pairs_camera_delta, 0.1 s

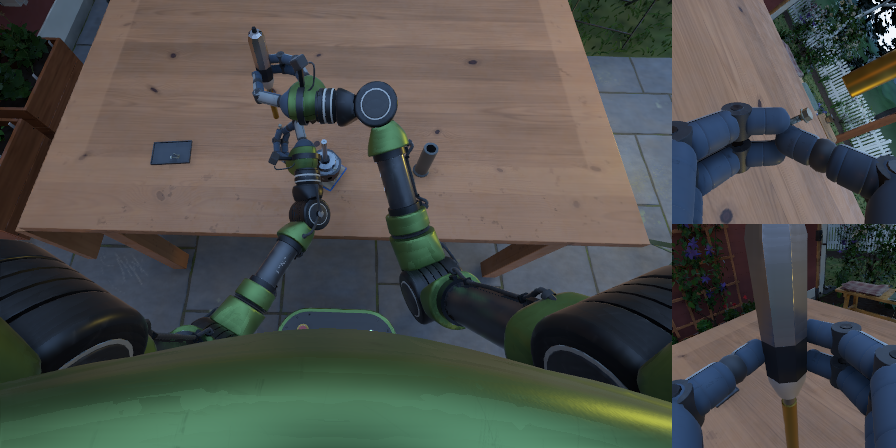R -136 -296 624, -69 -62 37, 71 -66 23, 22, tips 0 -19 144, 12 20 146, -12 20 145. L -133 -235 798, -48 -75 46, 49 -66 -57, 0, tips 0 4 128, 12 -5 130, -12 -5 130. Base. Camera 825, 0 -36 -93

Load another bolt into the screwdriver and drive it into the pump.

R: position x=+0 y=+0 z=-1 grip=-15 thumb thumb_x=+0 thumb_y=+22 thumb_z=-10 index index_x=+0 index_y=-21 index_z=-9 middle middle_x=+0 middle_y=-19 middle_z=-7 | L: position x=-1 y=+1 z=-2 rotation rx=-4.1 ry=+0.5 rz=-2.9 thumb thumb_x=+0 thumb_y=+0 thumb_z=-1 index index_x=+0 index_y=+2 index_z=-1 middle middle_x=+0 middle_y=+1 middle_z=+0 | base forward=+0 left=+0 turn_left=+0.0
